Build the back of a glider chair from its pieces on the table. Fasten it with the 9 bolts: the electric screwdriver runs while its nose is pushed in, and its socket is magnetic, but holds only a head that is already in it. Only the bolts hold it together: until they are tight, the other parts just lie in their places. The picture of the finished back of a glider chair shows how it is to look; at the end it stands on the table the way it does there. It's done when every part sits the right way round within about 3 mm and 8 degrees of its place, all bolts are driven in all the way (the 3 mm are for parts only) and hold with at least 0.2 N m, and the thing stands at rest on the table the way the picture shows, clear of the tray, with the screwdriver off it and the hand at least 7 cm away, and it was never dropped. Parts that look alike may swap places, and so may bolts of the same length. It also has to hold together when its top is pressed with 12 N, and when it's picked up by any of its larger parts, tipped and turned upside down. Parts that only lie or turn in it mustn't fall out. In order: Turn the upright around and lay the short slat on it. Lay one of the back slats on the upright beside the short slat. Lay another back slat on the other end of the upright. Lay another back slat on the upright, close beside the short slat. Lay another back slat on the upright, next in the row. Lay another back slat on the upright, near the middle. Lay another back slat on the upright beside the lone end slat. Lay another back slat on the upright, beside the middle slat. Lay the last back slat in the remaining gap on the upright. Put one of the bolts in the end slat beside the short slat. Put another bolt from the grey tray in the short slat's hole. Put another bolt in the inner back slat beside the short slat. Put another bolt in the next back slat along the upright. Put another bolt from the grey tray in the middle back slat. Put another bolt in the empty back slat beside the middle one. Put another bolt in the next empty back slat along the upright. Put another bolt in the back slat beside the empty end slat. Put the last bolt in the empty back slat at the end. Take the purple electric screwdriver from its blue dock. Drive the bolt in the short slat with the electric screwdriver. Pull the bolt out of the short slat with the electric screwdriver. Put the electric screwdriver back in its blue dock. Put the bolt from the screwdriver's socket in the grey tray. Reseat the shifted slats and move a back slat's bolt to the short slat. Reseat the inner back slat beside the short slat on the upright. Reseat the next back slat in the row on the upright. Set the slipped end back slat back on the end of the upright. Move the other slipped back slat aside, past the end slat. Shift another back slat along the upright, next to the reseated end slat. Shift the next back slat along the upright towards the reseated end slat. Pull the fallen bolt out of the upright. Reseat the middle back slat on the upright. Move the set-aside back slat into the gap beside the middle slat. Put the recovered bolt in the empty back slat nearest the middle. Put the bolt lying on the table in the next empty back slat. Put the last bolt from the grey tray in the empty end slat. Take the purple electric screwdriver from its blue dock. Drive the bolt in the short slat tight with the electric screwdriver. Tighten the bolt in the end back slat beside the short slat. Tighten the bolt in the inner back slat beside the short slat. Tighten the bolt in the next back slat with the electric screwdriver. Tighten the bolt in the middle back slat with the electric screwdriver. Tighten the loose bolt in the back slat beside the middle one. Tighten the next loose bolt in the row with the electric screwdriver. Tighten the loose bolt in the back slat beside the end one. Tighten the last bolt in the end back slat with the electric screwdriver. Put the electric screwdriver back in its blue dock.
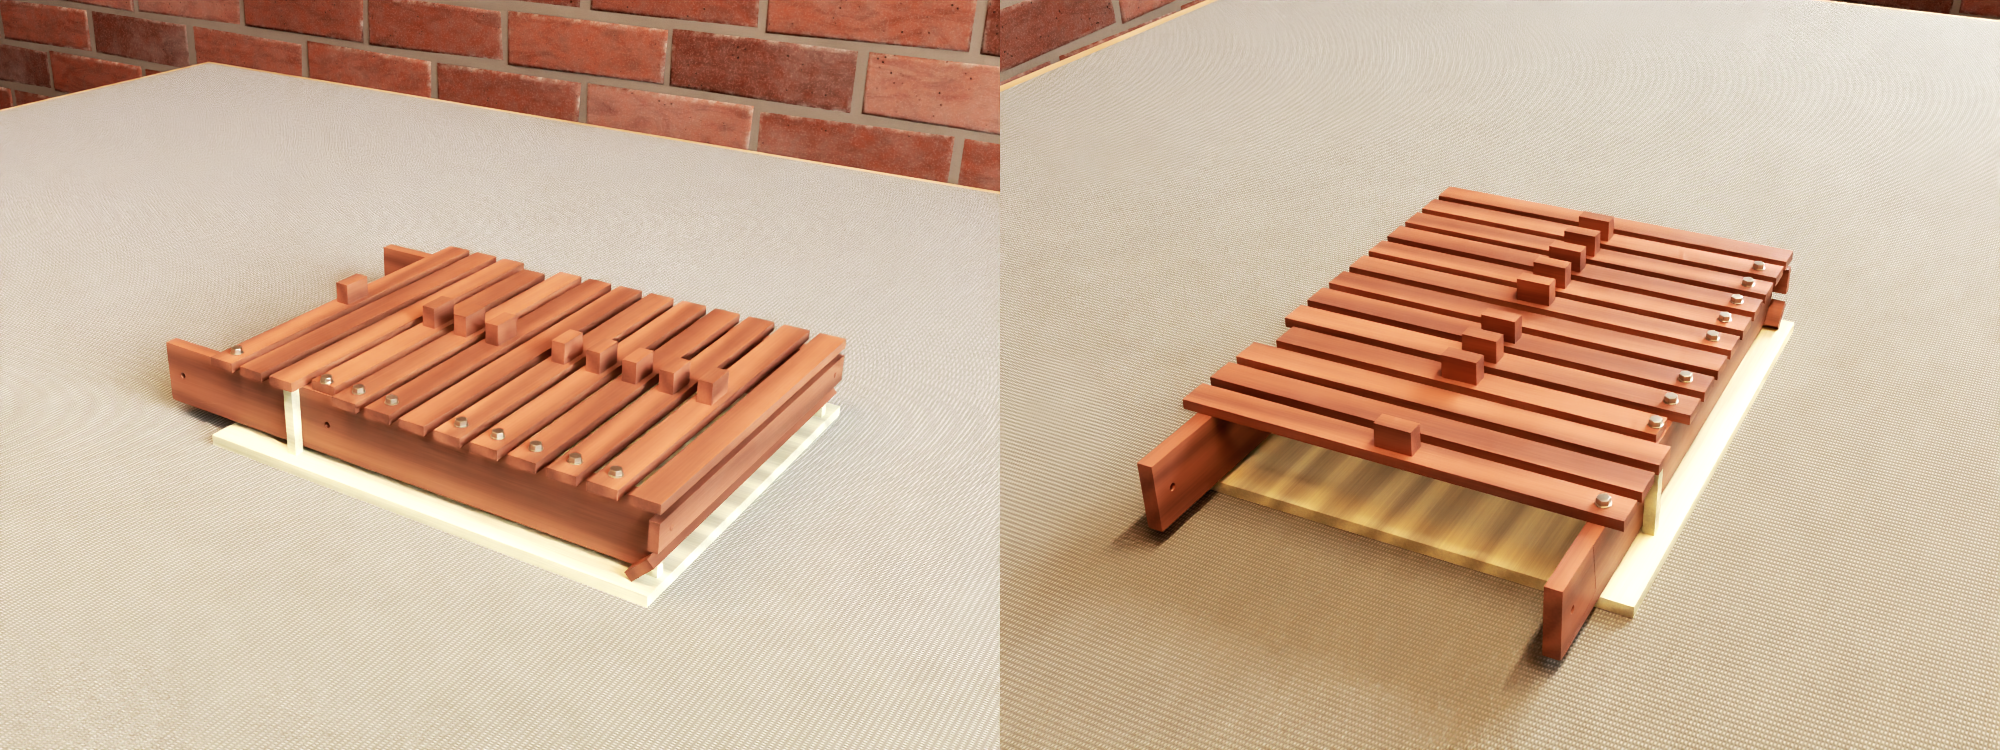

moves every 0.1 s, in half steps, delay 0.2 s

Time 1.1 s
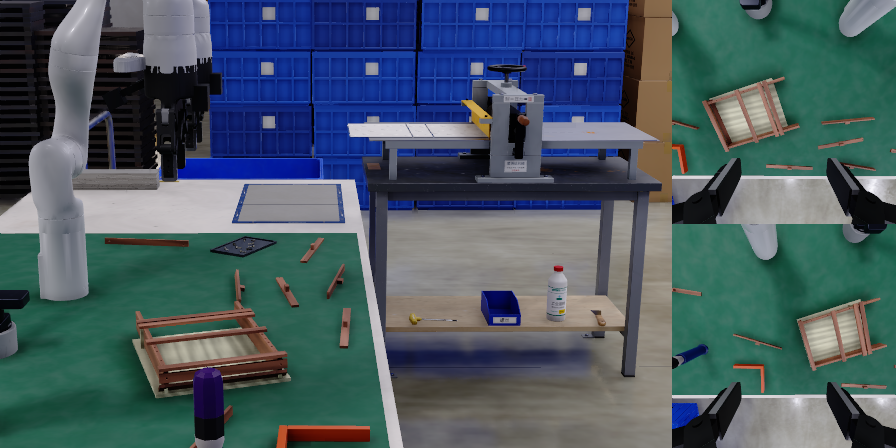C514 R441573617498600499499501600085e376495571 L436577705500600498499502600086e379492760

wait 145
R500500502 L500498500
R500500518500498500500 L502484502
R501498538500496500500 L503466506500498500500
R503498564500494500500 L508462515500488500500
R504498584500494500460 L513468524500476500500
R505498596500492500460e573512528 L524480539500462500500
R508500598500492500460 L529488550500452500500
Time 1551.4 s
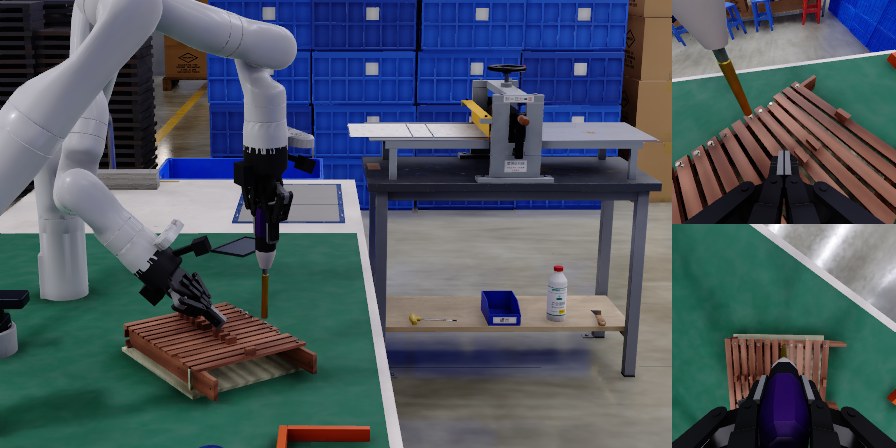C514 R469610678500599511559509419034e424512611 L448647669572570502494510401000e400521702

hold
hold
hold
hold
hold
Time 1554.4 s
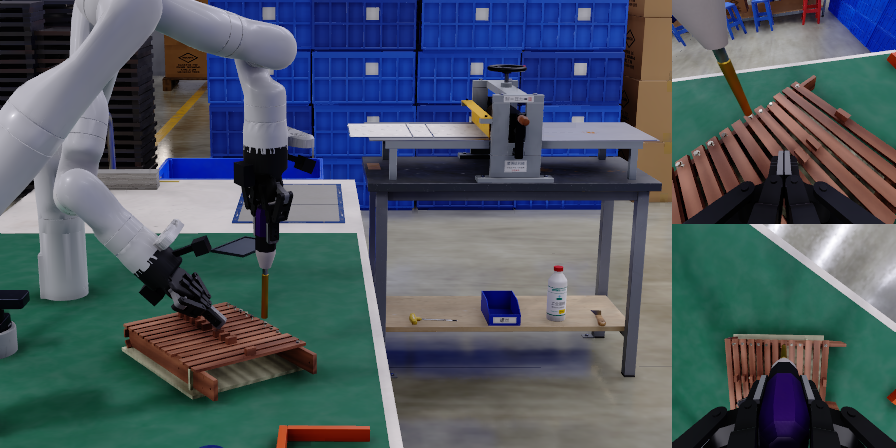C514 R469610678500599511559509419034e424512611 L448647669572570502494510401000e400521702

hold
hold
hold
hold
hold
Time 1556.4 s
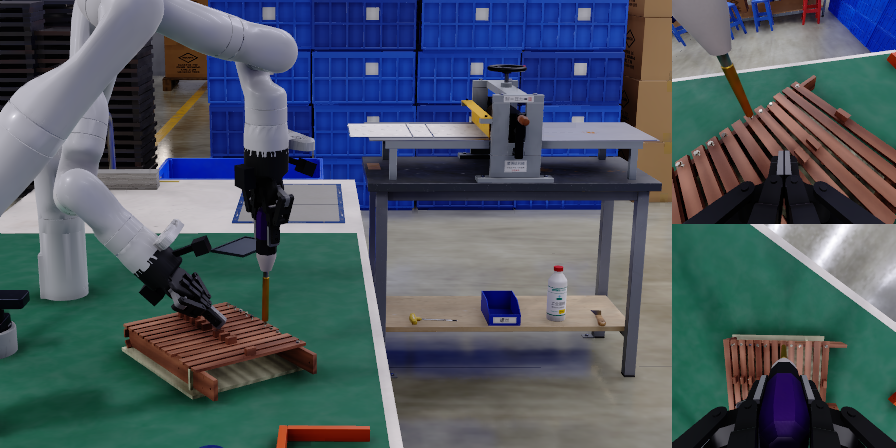C514 R469612678500599511559509419034e425512611 L448647669572570502494510401000e400521702

R500500502
R501500504
R499500504
hold
hold
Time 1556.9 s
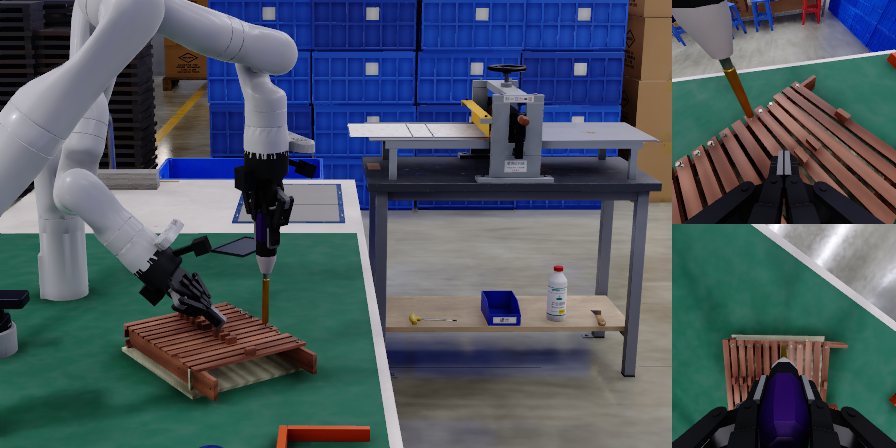C514 R469612678500599511559509419034e425513611 L448647669572570502494510401000e400521702

R500500500
R502502500
hold
R500504498
R500504498
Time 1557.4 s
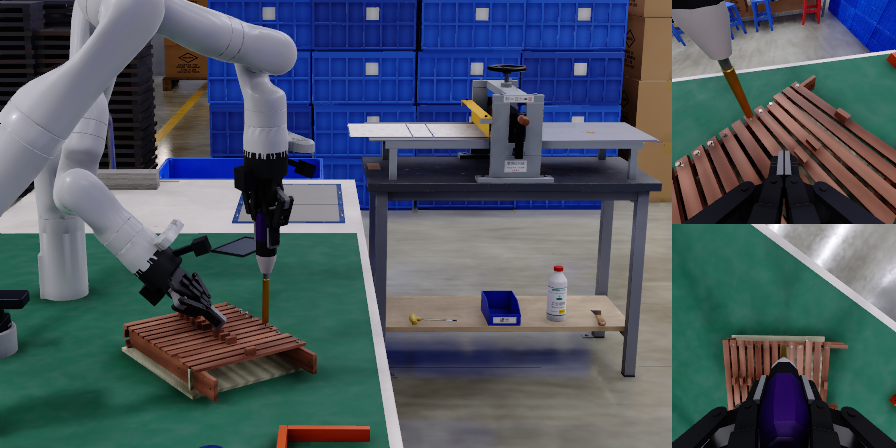C514 R469613678500599510559509419034e425513611 L448647669572570502494510401000e400521702

hold
hold
R500504500
hold
hold
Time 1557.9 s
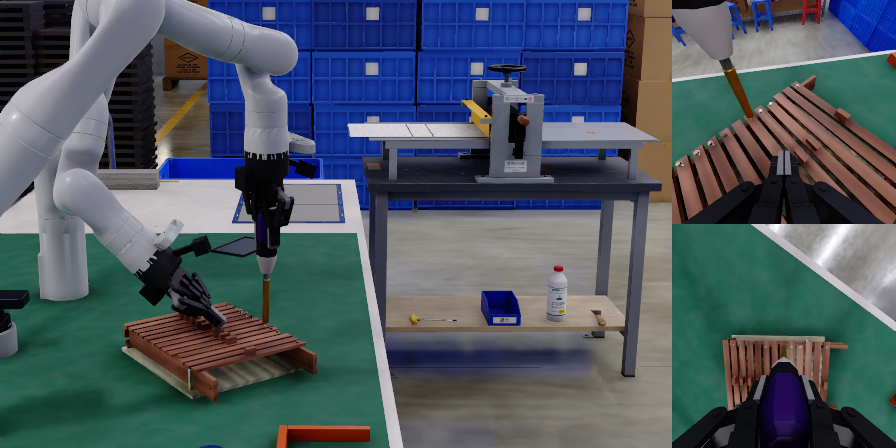C514 R470613678500599511559509419034e425513611 L448647669572570502494510401000e400521702

hold
hold
hold
hold
hold
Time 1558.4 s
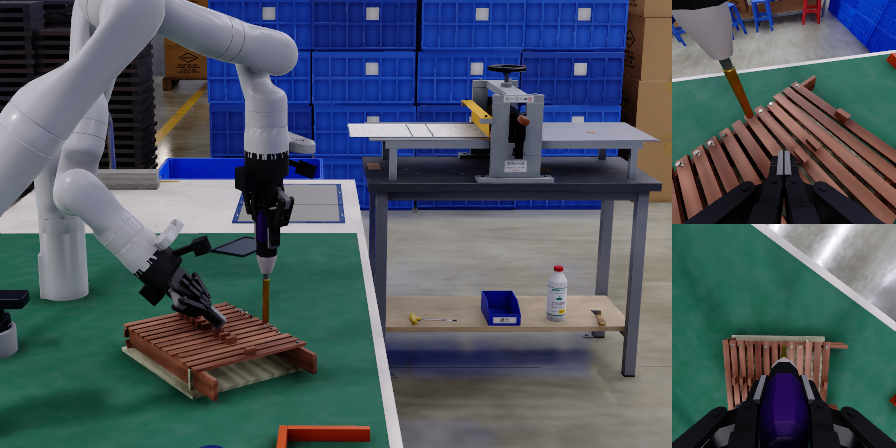C514 R470613678500599511559509419034e425513611 L448647669572570502494510401000e400521702

hold
hold
hold
hold
hold
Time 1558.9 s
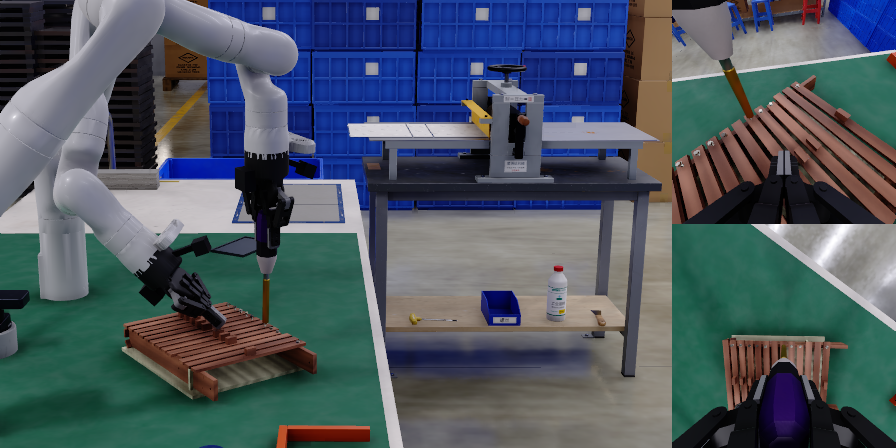C514 R470613678500599511559509419034e425513611 L448647669572570502494510401000e400521702

hold
hold
hold
hold
hold
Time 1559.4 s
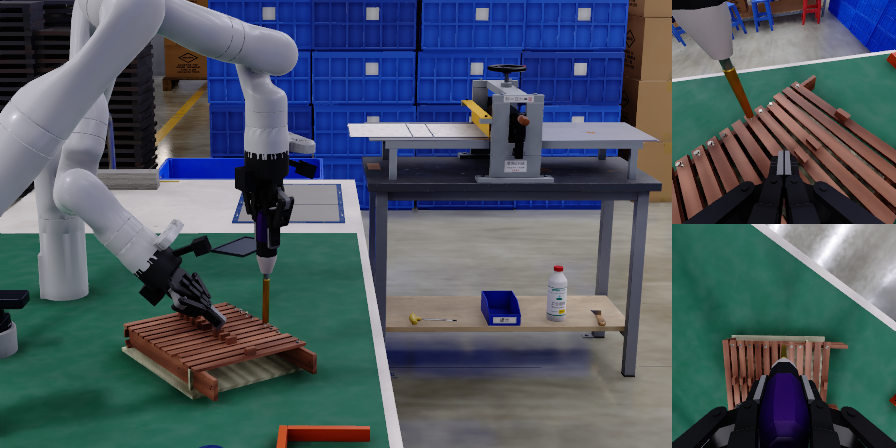C514 R470613678500599511559509419034e425513611 L448647669572570502494510401000e400521702

hold
hold
hold
hold
hold
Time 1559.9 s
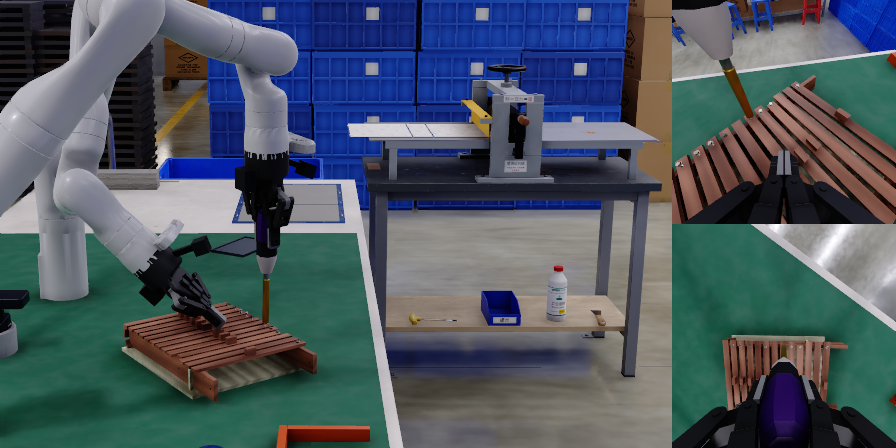C514 R470613678500599511559509419034e425513611 L448647669572570502494510401000e400521702

hold
hold
hold
hold
hold
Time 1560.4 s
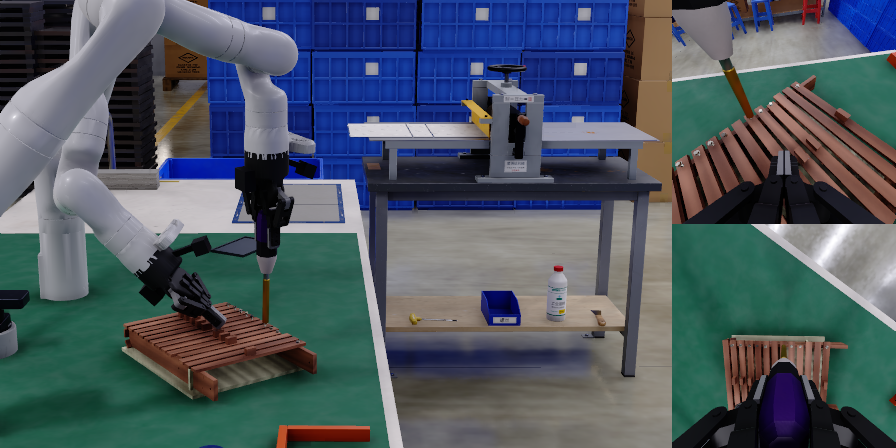C514 R470613678500599511559509419034e425513611 L448647669572570502494510401000e400521702

hold
hold
hold
hold
hold
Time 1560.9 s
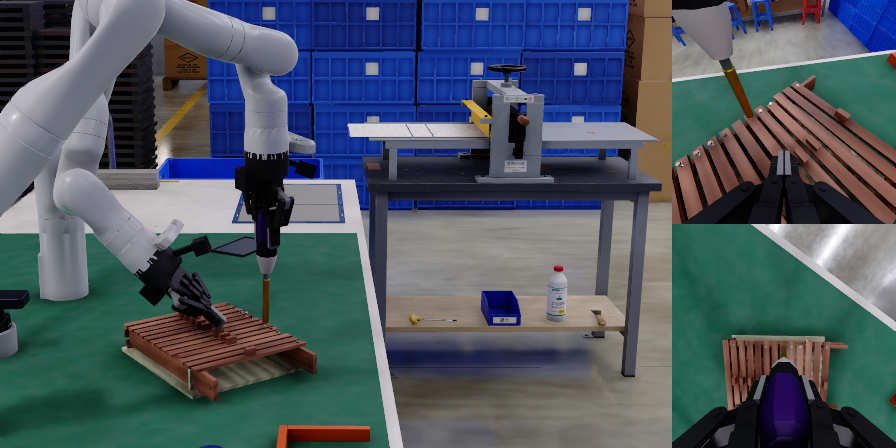C514 R470613678500599511559509419034e425513611 L448647669572570502494510401000e400521702

hold
hold
hold
hold
hold
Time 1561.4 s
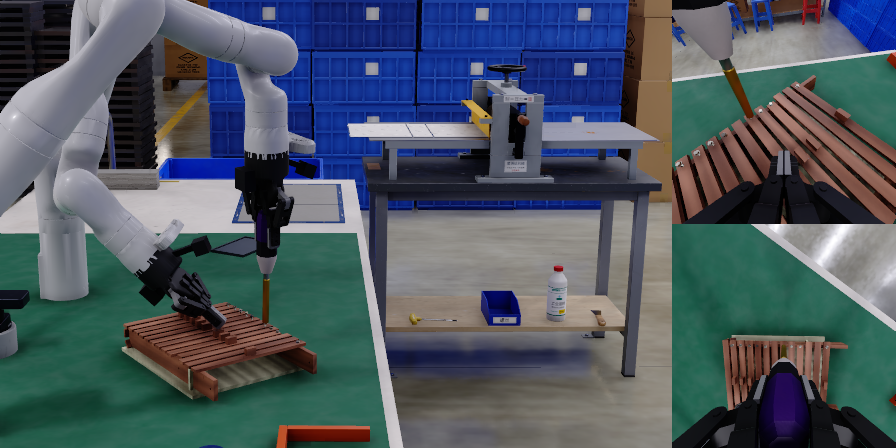C514 R470613678500599511559509419034e425513611 L448647669572570502494510401000e400521702

hold
hold
hold
hold
hold
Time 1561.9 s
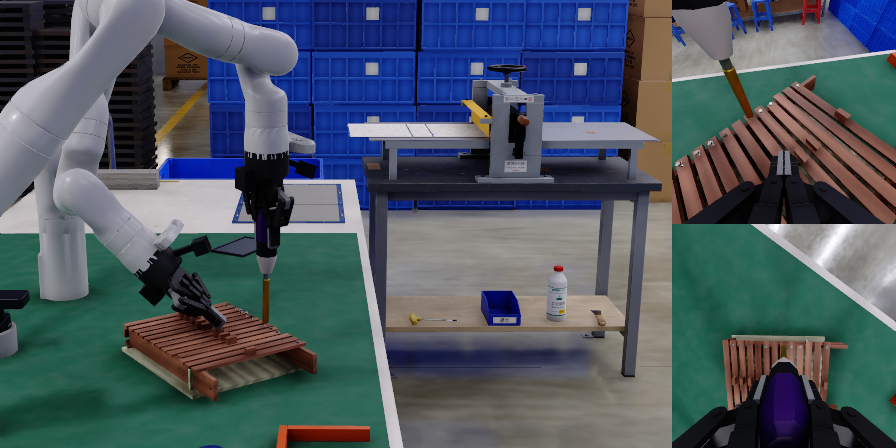C514 R470613678500599511559509419034e425513611 L448647669572570502494510401000e400521702

hold
hold
hold
hold
hold
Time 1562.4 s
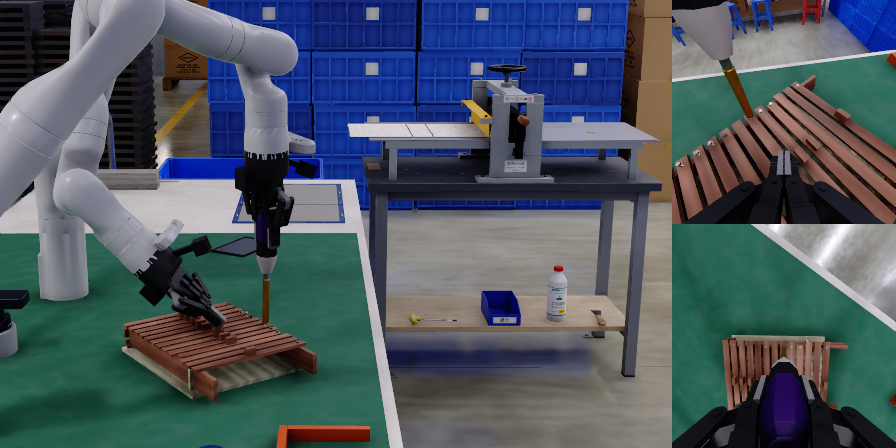C514 R470613678500599511559509419034e425513611 L448647669572570502494510401000e400521702

hold
hold
hold
hold
hold
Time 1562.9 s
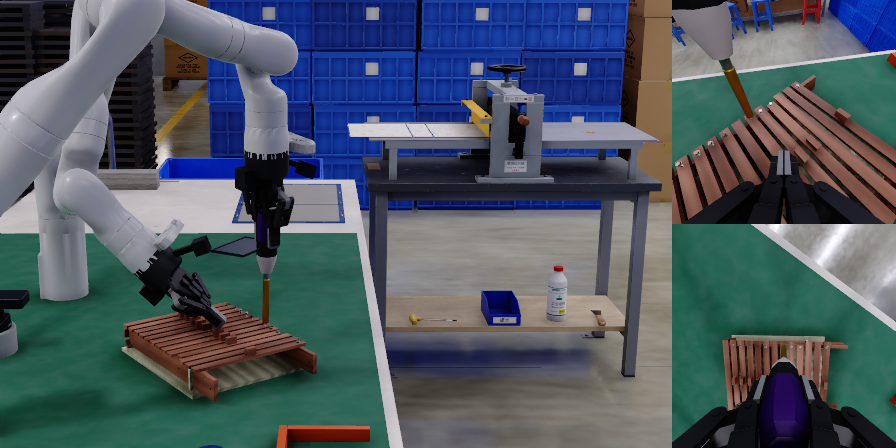C514 R470613678500599511559509419034e425513611 L448647669572570502494510401000e400521702

hold
hold
hold
hold
hold
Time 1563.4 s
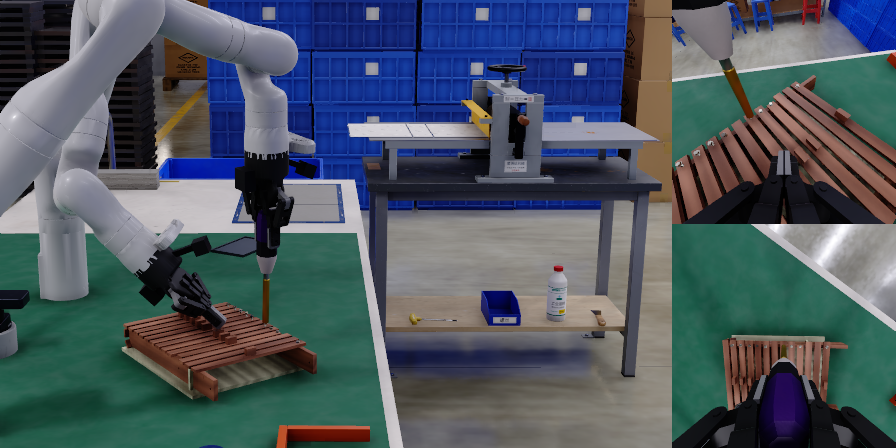C514 R470613678500599511559509419034e425513611 L448647669572570502494510401000e400521702

hold
hold
hold
R500504500
hold
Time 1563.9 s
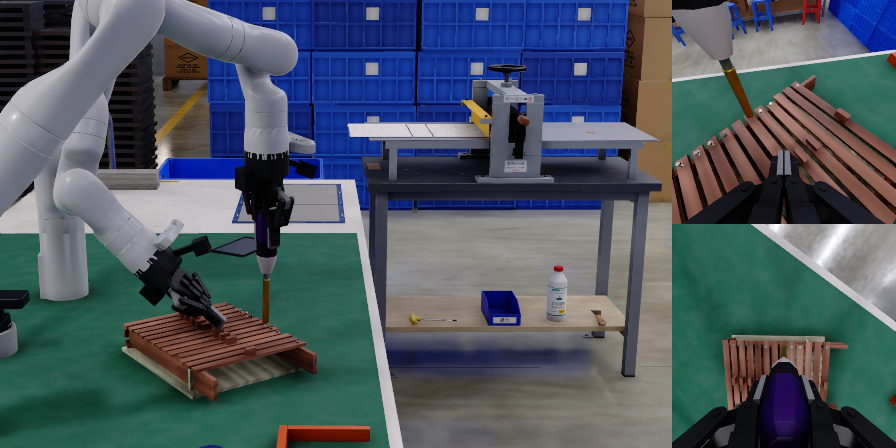C514 R470613678500599511559509419034e425513611 L448647669572570502494510401000e400521702

R500506502
hold
hold
R498506500
R498508500
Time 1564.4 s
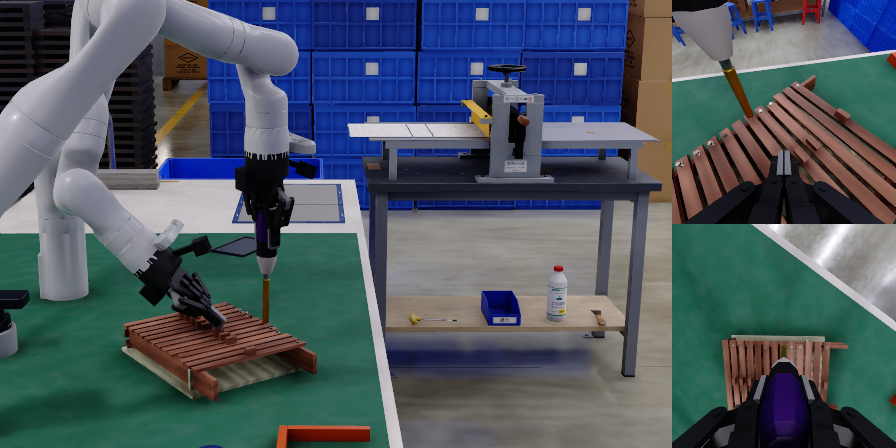C514 R470613678499599510559509419034e425513611 L448647669572570502494510401000e400521702

R500508500
hold
R502508498
hold
hold
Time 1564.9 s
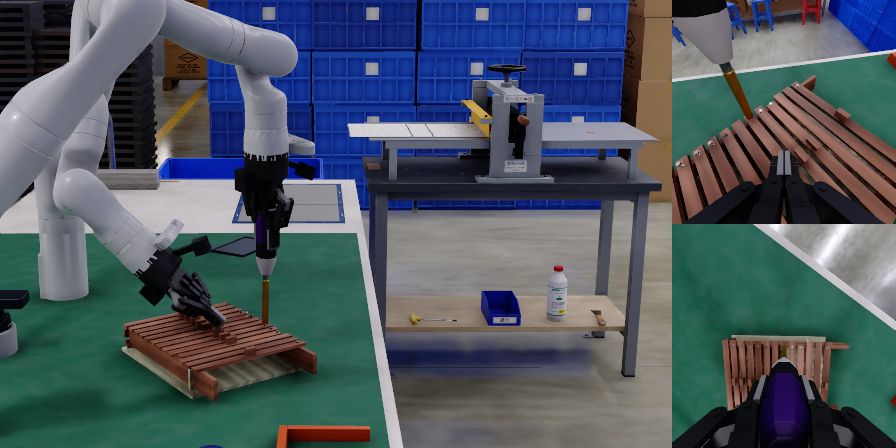C514 R469613678499599511559509420034e425513611 L448647669572570502494510401000e400521702

hold
hold
hold
hold
hold
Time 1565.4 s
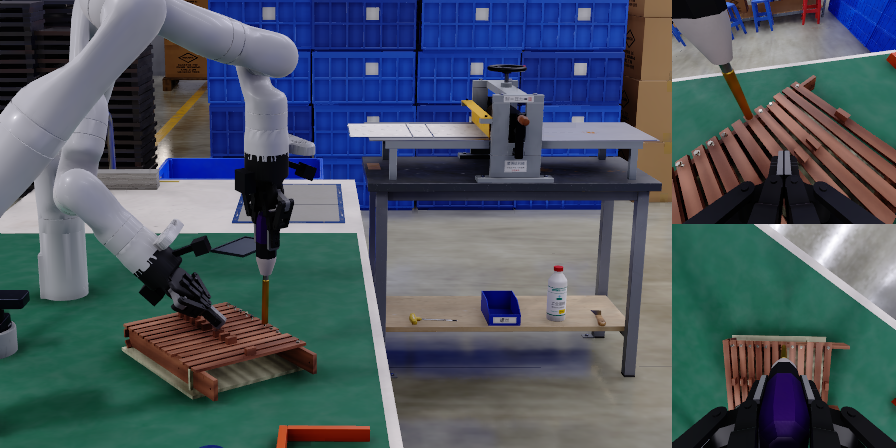C514 R469614678499599511559509420034e426513611 L448647669572570502493510401000e400521702

hold
hold
hold
hold
hold
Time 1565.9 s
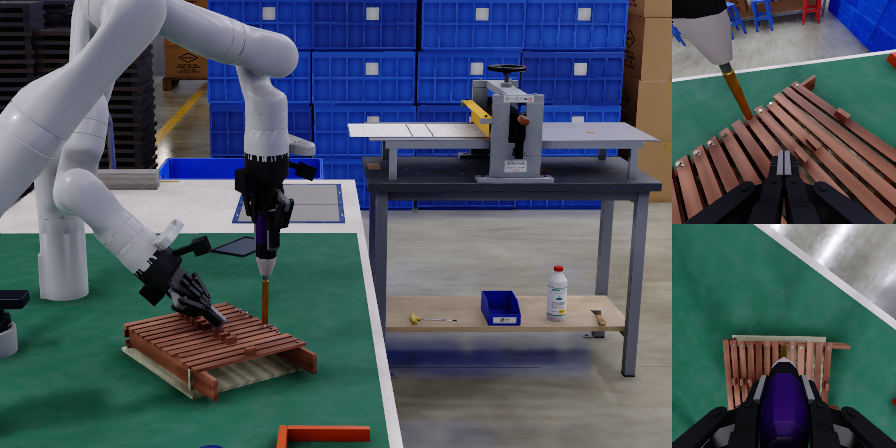C514 R469614679499599511559509420034e426513611 L448647669572570502493510401000e400521702

hold
hold
hold
hold
hold
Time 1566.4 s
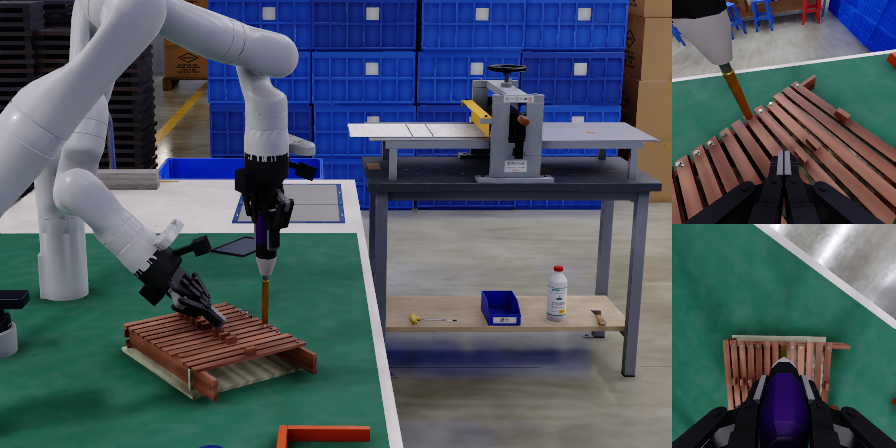C514 R469614679499599511559509420034e426513611 L448647669572570502493510401000e400521702

hold
hold
hold
hold
hold
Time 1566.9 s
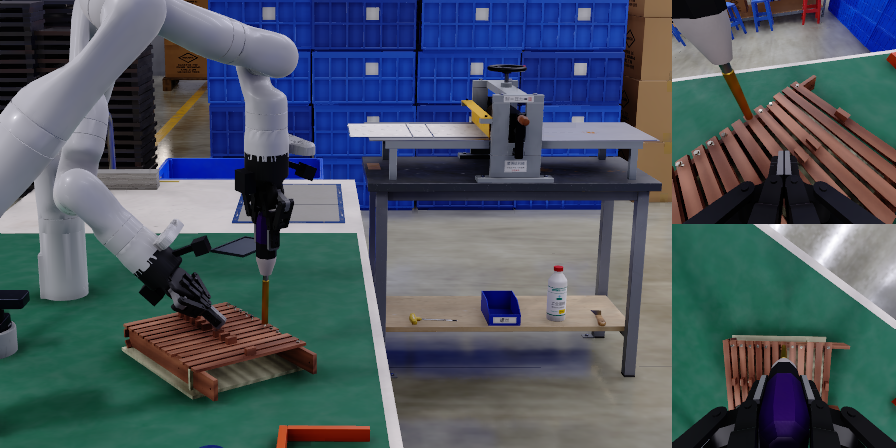C514 R469614679499599511559509420034e426513611 L448647669572570502493510401000e400521702

hold
hold
hold
hold
hold
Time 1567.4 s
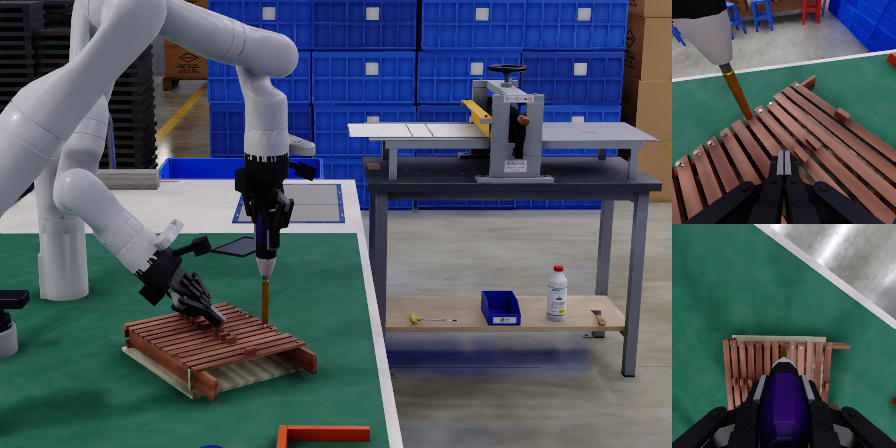C514 R469614679499599511559509420034e426513611 L448647669572570502493510401000e400521702

hold
hold
hold
hold
hold
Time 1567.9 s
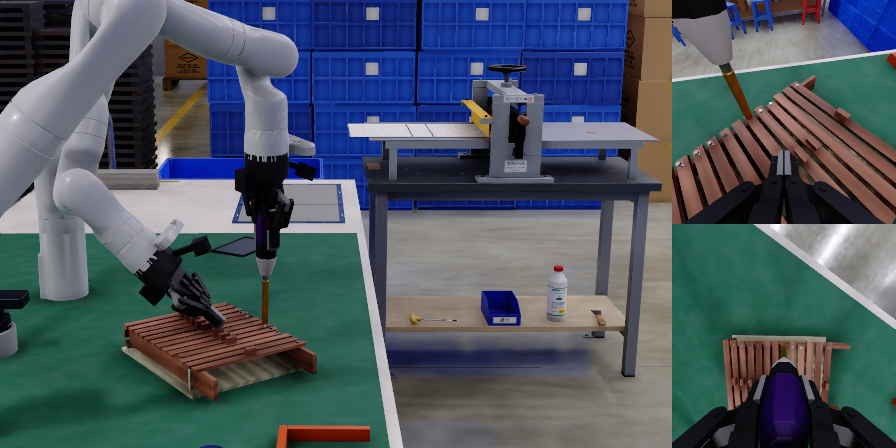C514 R469614679499599511559509420034e426513611 L448647669572570502493510401000e400521702

hold
hold
hold
hold
hold
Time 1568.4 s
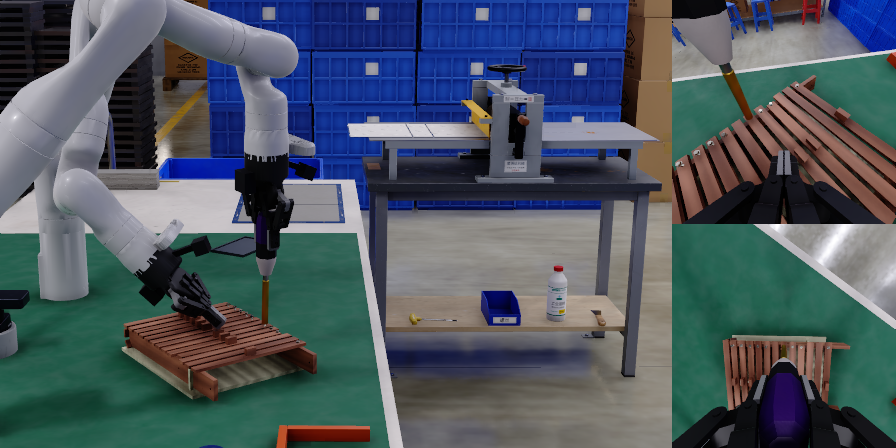C514 R469614679499599511559509420034e426513611 L448647669572570502493510401000e400521702

hold
hold
hold
hold
hold
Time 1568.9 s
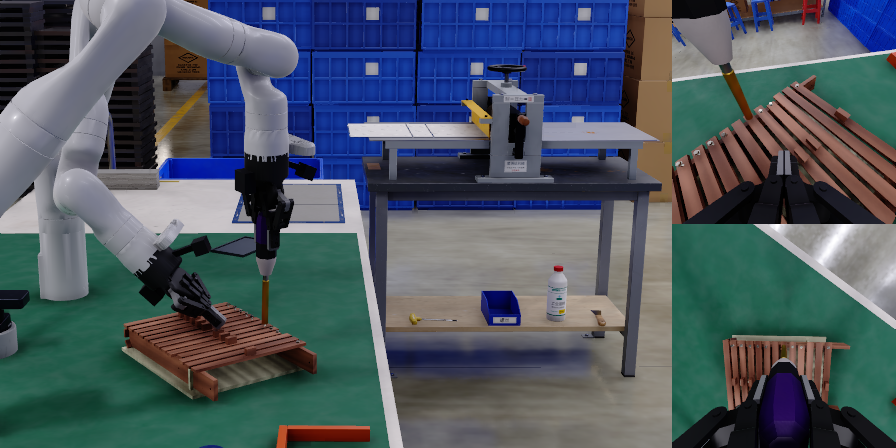C514 R469614679499599511559509420034e426513611 L448647669572570502493510401000e400521702

hold
hold
hold
hold
hold
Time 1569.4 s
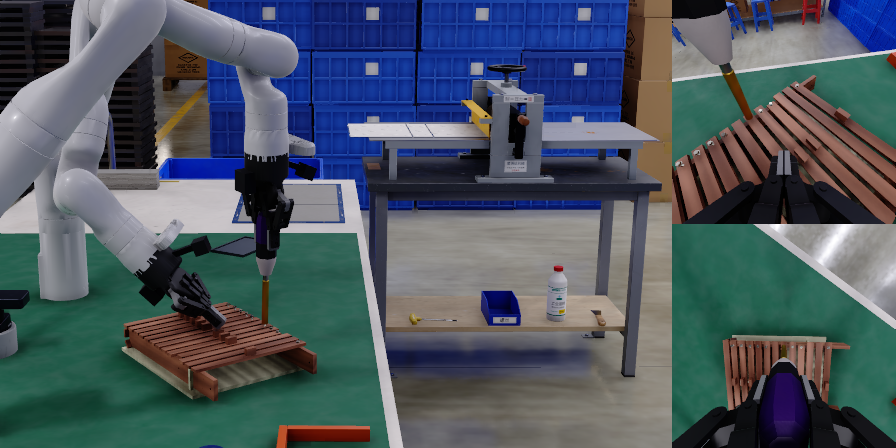C514 R469614679499599511559509420034e426513611 L448647669572570502493510401000e400521702

hold
hold
hold
hold
hold
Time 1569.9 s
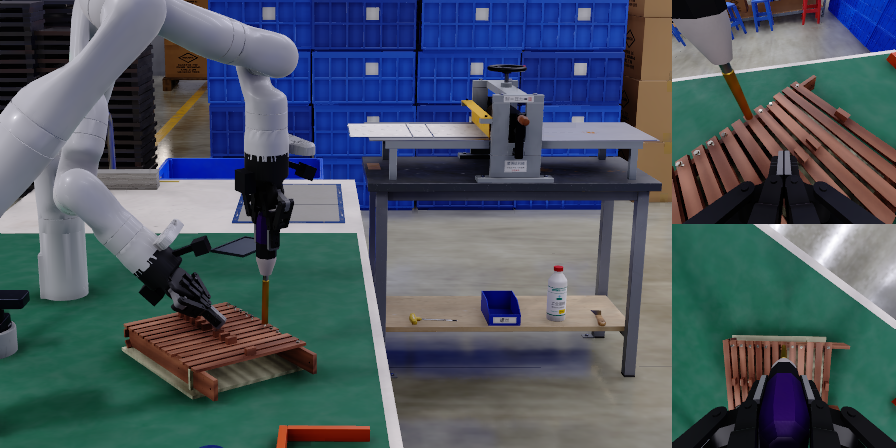C514 R469614679499599511559509420034e426513611 L448647669572570502494510401000e400521702

hold
hold
hold
hold
hold
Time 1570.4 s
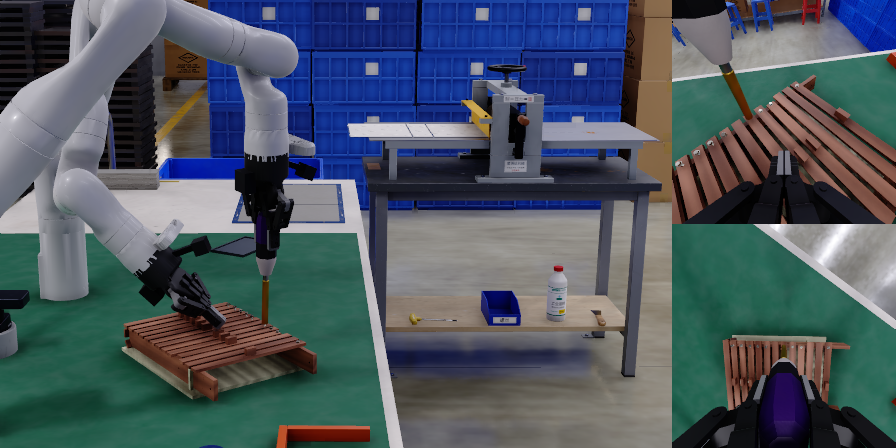C514 R469614679499599511559509420034e426513611 L448647669572570502493510401000e400521702

hold
hold
hold
hold
hold
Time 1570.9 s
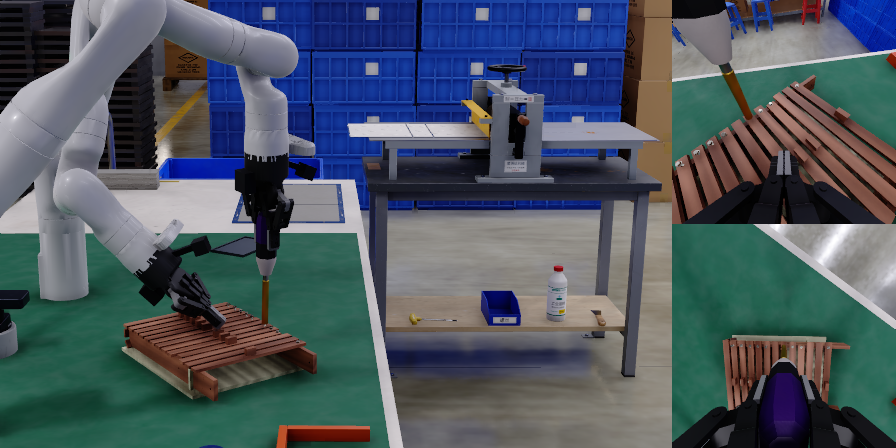C514 R469614679499599511559509420034e426513611 L448647669572570502493510401000e400521702

hold
R500506500 L501506504
R501506504496500499500 L501502504
hold
R498508502496500499500
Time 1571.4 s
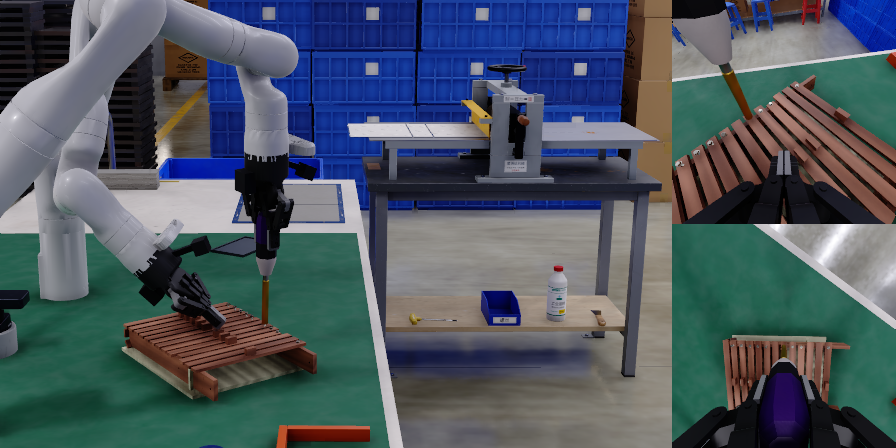C514 R469614679499599511559509420034e426513611 L448647669572570502493510401000e400521702

R498508502497502496500
R497508505495500497500
R497506505495500497500
R499508504496500499500
R499508504496500499500
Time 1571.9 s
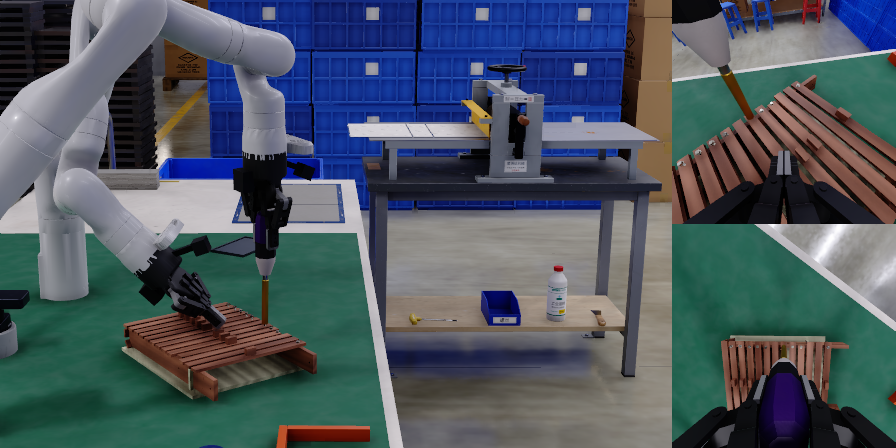C514 R469614680501600507559505419034e425513615 L448647669572570502493510401000e400520703

R499508504
R499508504498500498500
R501508506496500499500
R501510504
hold
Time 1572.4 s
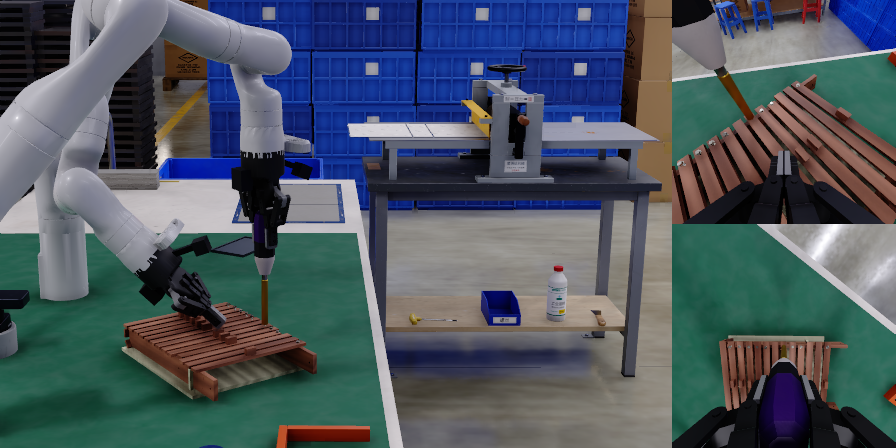C514 R468614681502600504559502419034e425514618 L448647669571570502493510401000e400520703

hold
hold
hold
hold
R502510500
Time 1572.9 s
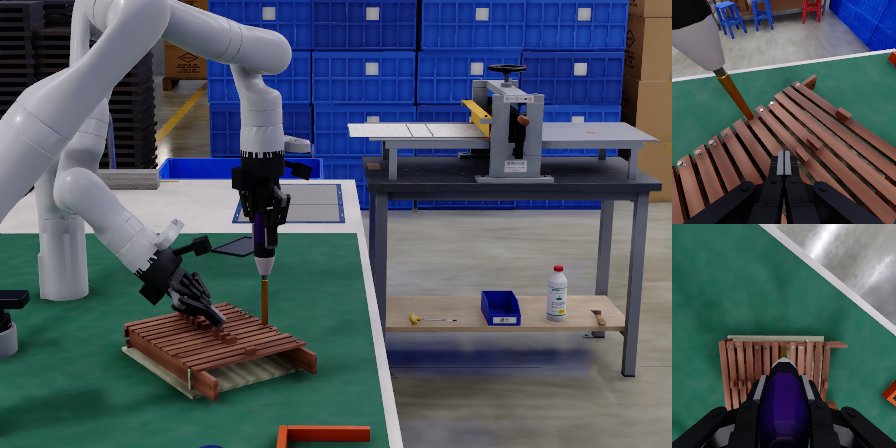C514 R468614682502600502559501419034e425514619 L448647669571570502494510401000e400520703

hold
R502510500
R500510498
hold
hold
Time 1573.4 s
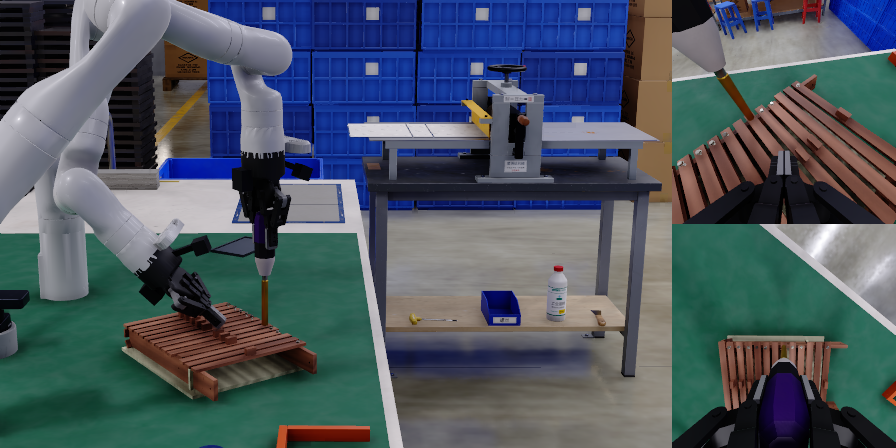C514 R468614682502600502559501419034e426515619 L448647669571570503494510401000e400520703

R502510500
hold
hold
R502510498
hold
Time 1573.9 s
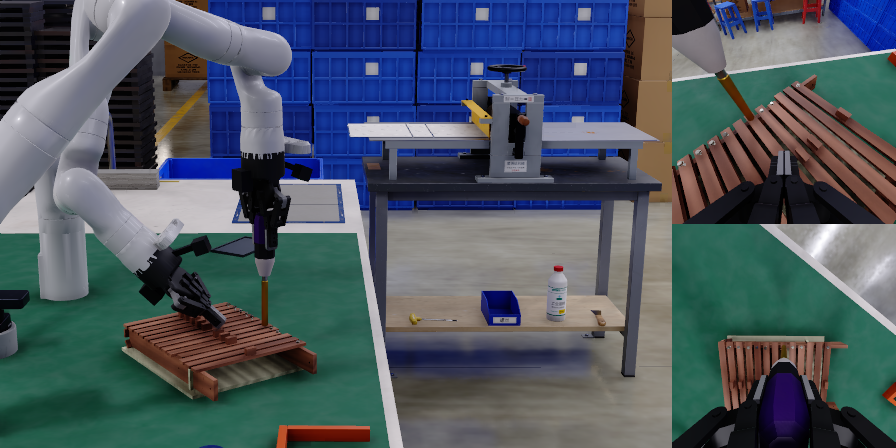C514 R468615682502600502559500419034e426515619 L448647669571570502494510401000e400520703

hold
hold
hold
hold
hold
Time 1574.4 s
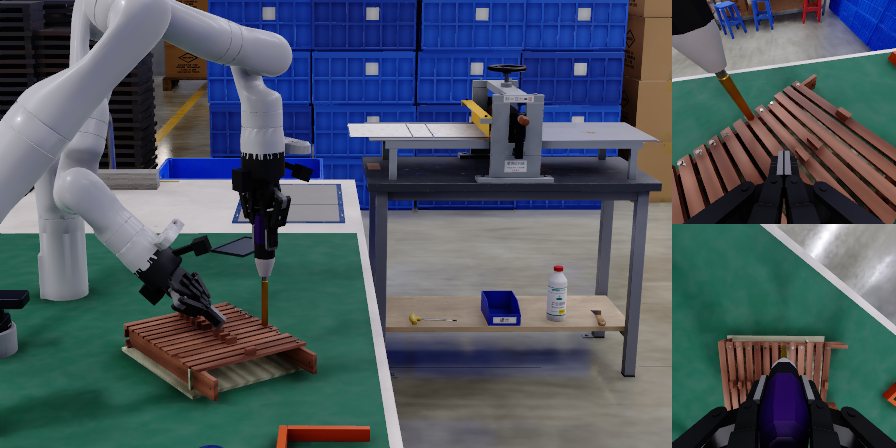C514 R468615682502600502559501419034e426515619 L448647669571570502494510401000e400520703

hold
hold
hold
hold
hold
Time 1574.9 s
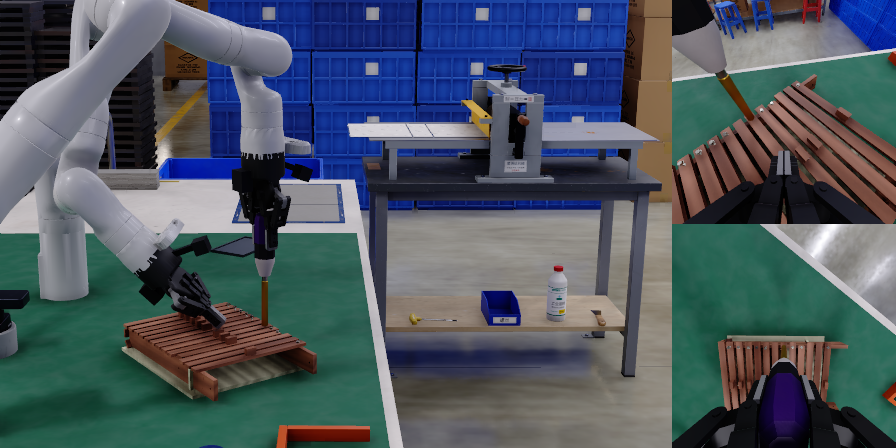C514 R468615682502600502559501419034e426515619 L448647669571570502494510401000e400520703

hold
hold
hold
hold
hold
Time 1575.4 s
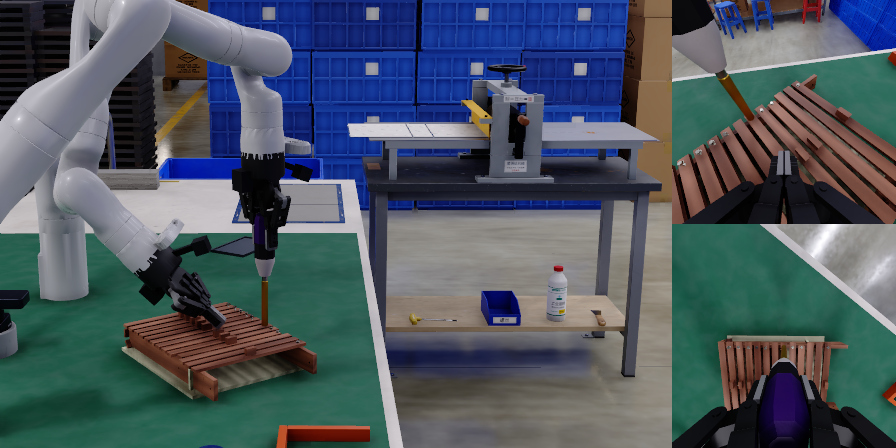C514 R468615682502600502559501419034e426515619 L448647669571570502494510401000e400520703

hold
hold
hold
hold
hold
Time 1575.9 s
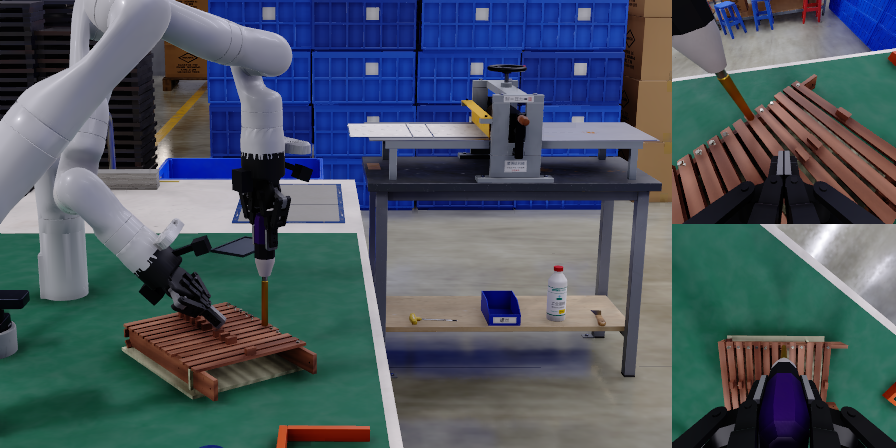C514 R468615682502600502559501419034e426515619 L448647669571570502494510401000e400520703

hold
hold
hold
hold
hold
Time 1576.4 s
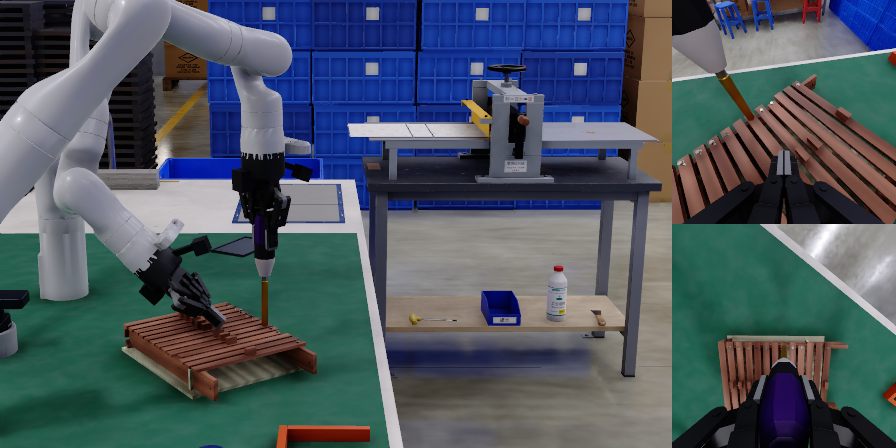C514 R468615682502600502559501419034e426515619 L448647669571570502494510401000e400520703

hold
hold
hold
hold
hold
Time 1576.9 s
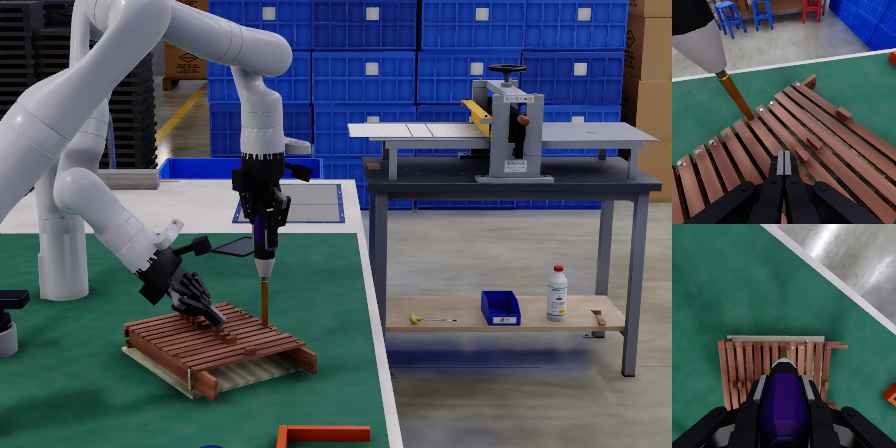C514 R468615682502600502559501419034e426515619 L448647669571570502494510401000e400520703

hold
hold
hold
hold
hold
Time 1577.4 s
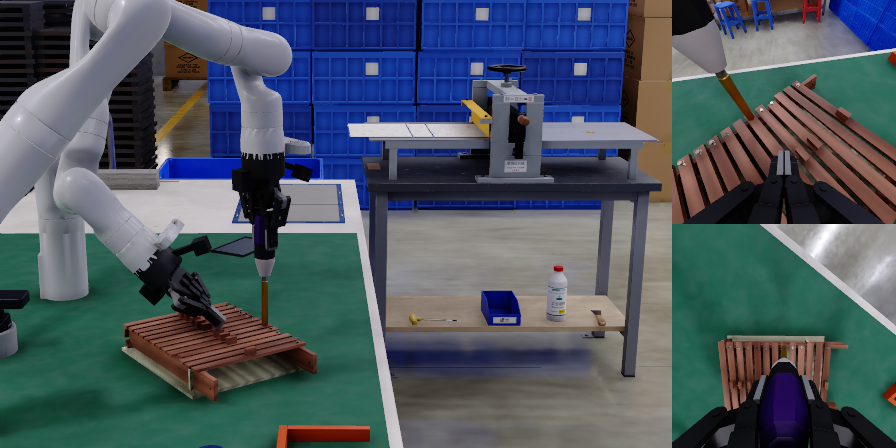C514 R468615682502600502559501419034e426515619 L448647669571570502494510401000e400520703

hold
hold
hold
hold
hold
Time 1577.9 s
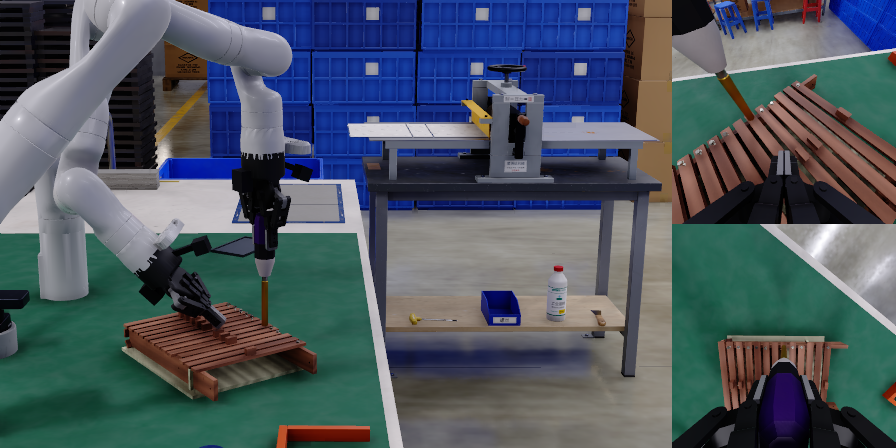C514 R468615682502600502559501419034e426515619 L448647669571570502494510401000e400520703

hold
hold
hold
hold
hold
